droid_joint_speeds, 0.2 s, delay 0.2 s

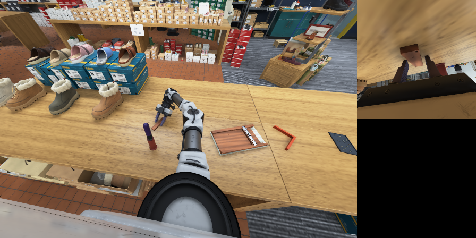R joints 6 74 -97 38 -56 97 -123, 751 235 17, -63 31 -71, -44 -90 -1, 44. Torso joints 662. Base. Head 9 50. Camera 246 12 689, 64 10 -77, 16 -99 0

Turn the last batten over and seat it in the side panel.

[0.01, 0.00, 0.00, 0.00, 0.00, 0.00, 0.00, 0.97, 0.000, 0.000, 0.000, 0.00, 0.00, 0.00]
